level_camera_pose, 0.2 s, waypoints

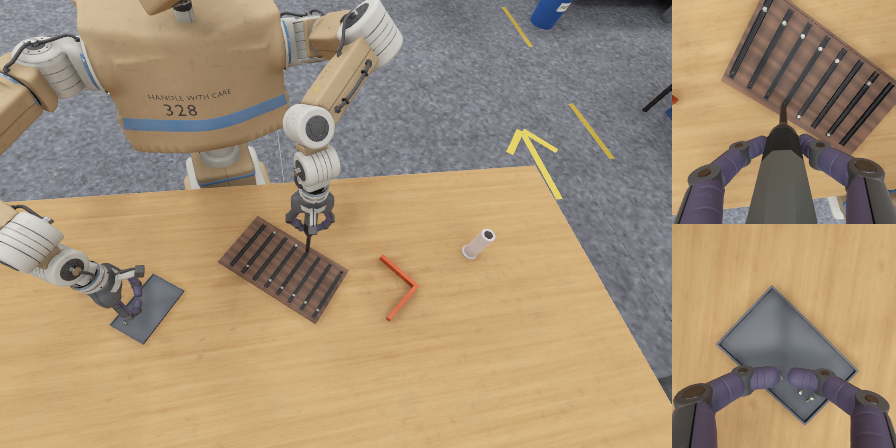R -362 829 237, 22 98 3, 27 -3 -96, 5, tips 0 -11 130, 0 11 130. L 24 716 396, 0 100 0, -100 0 -7, 23, tips 0 19 145, 0 -20 146. Base. Camera 1637, 11 86 49, 99 -12 0
R410707309522598503527497404005t500500500i500500500 L506679349500600500400500493023t500500500i500500500 B500500500

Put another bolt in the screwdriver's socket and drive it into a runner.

R405711308513599504530500405005 L506679349500600500400500493008t500477489i500534483
